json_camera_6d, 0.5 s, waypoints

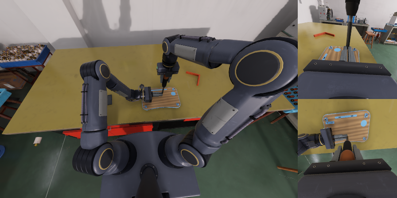R 99 -114 610, 0 51 86, 100 -7 5, 34. L 89 -36 739, 99 -3 13, 9 85 -51, 3. Base. Camera 717, 0 -51 -86
{"right": {"position": [0.099, -0.114, 0.610], "rotation": [-0.087, -0.859, 0.505, 0.996, -0.074, 0.046], "gripper": 0.034}, "left": {"position": [0.089, -0.036, 0.739], "rotation": [0.095, -0.521, -0.848, 0.094, 0.853, -0.513], "gripper": 0.003}, "base": [0.000, 0.000, 0.000]}

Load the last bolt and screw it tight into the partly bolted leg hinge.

{"right": {"position": [0.100, -0.118, 0.605], "rotation": [-0.086, -0.859, 0.505, 0.996, -0.073, 0.044], "gripper": 0.024}, "left": {"position": [0.089, -0.037, 0.737], "rotation": [0.085, -0.521, -0.849, 0.095, 0.853, -0.513], "gripper": 0.005}, "base": [0.000, 0.000, 0.000]}
